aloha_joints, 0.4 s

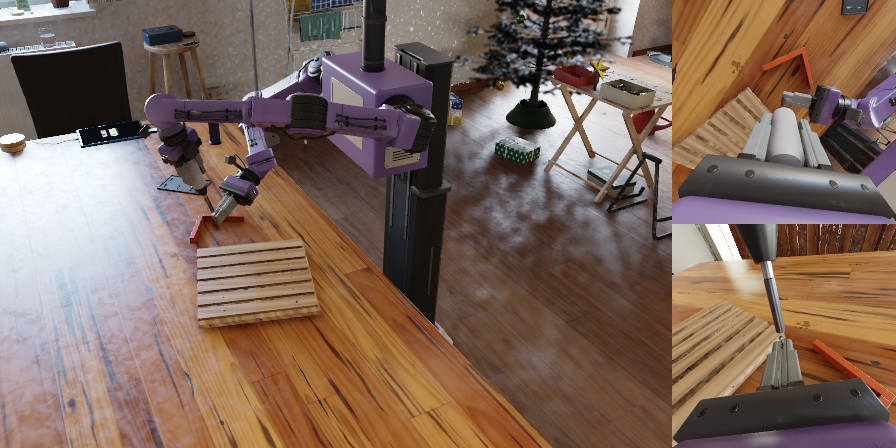R joints 50 43 98 120 -20 59 55, 513 -8 81, 78 45 -43, 50 -87 0, 2. L joints 109 4 64 46 101 115 -61, 572 22 235, -29 -18 -94, -81 -47 34, 37. Torso joints 697. Base. Camera 883 1519 987, -37 -77 -52, -90 43 0
[1.908, 0.070, 1.113, 0.810, 1.765, 2.010, -1.065, 0.39, 0.865, 0.743, 1.703, 2.102, -0.349, 1.029, 0.963, 0.02, 0.697, 0.000, 0.000, 0.000]

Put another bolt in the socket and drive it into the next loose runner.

[1.910, 0.071, 1.113, 0.811, 1.766, 2.012, -1.065, 0.29, 0.887, 0.745, 1.707, 2.108, -0.320, 1.035, 0.950, 0.00, 0.697, 0.000, 0.000, 0.000]
